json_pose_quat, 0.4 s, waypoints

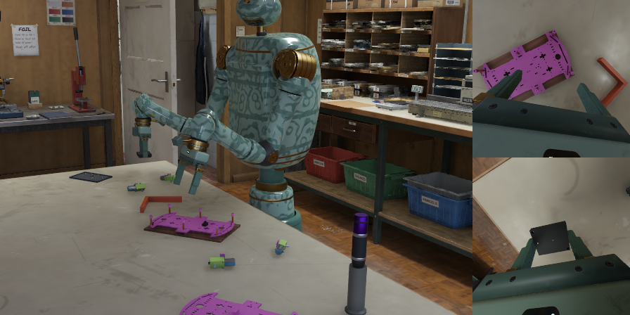R 367 -457 79, 1 -1 -100, 16 99 0, 62. L 475 241 122, 34 -1 -94, 1 -100 1, 110. Base. Camera 1173 1871 626, -46 -86 -23, -88 47 1
{"right": {"position": [0.367, -0.457, 0.079], "rotation": [0.007, 0.080, 0.997, -0.002], "gripper": 0.062}, "left": {"position": [0.475, 0.241, 0.122], "rotation": [0.004, 0.985, 0.004, 0.171], "gripper": 0.110}, "base": [0.000, 0.000, 0.000]}

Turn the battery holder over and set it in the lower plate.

{"right": {"position": [0.368, -0.453, 0.080], "rotation": [0.015, 0.072, 0.997, -0.004], "gripper": 0.052}, "left": {"position": [0.475, 0.237, 0.123], "rotation": [0.015, 0.985, -0.007, 0.175], "gripper": 0.105}}
